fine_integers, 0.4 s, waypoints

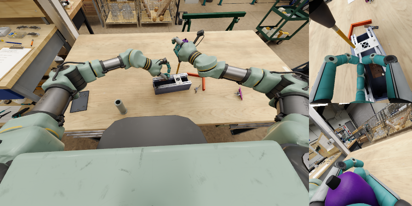R 643 -132 248, 87 50 -4, 19 -40 -90, 9, tips 0 0 136, -14 -8 56, 18 -12 84. L 555 -115 103, 11 -80 -59, -98 -19 7, 8, tips 0 12 133, 10 -6 132, -10 -6 132. Base. Camera 93 -5 572, 49 -2 -87, -5 -100 0
64341,-13237,24775,-16614,5072,-11436,939,0,-30,13636,-1355,-809,5639,1831,-1221,8387,55519,-11542,10264,18448,-14615,8650,783,0,1193,13272,1020,-598,13248,-1046,-588,13238,0,0,0

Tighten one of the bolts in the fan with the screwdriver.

64233,-13172,24193,-16686,5089,-11407,0,-100,217,13512,1342,1239,1939,-2102,47,2169,55536,-11531,10258,18446,-14613,8652,749,0,1197,13275,1016,-580,13219,-993,-596,13233,7,-20,-4
